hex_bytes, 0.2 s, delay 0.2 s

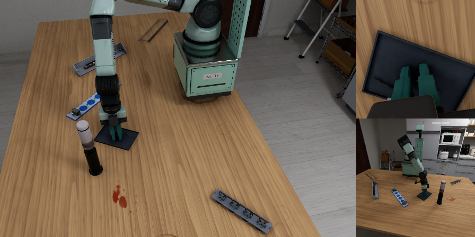R -225 841 766, 4 98 -17, -98 0 -21, 13. Camera 859, 1 70 72, 100 -2 0

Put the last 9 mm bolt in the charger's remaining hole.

7FA8067727F57DB86CDC2
